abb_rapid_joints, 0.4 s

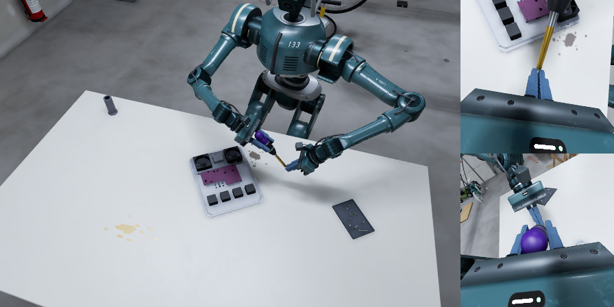R joints 61 10 -62 81 -78 58 139, 447 164 216, -18 88 -44, 98 14 -13, 32. L joints 81 78 -100 112 -71 45 -53, 418 255 109, 20 -57 -80, -96 -29 -3, 2. Torso joints 366. Base. Camera 1160 492 1136, -51 -36 -78, -58 82 0
T_ROB_R: MoveAbsJ [60.6,9.6,-61.6,81.4,-78.3,58.2,138.7], vmax, fine, tool0;
T_ROB_R: g_MoveTo 32.2;
T_ROB_L: MoveAbsJ [81.1,77.6,-100.3,112.4,-70.5,45.1,-52.7], vmax, fine, tool0;
T_ROB_L: g_MoveTo 1.6;
Set_torso [366.5];
Set_base [0.0,0.0,0.0];

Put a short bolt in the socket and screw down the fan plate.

T_ROB_R: MoveAbsJ [60.6,9.6,-61.6,81.5,-78.3,58.1,138.7], vmax, fine, tool0;
T_ROB_R: g_MoveTo 0.0;
T_ROB_L: MoveAbsJ [81.0,77.6,-100.3,112.3,-70.5,45.2,-52.7], vmax, fine, tool0;
T_ROB_L: g_MoveTo 15.6;
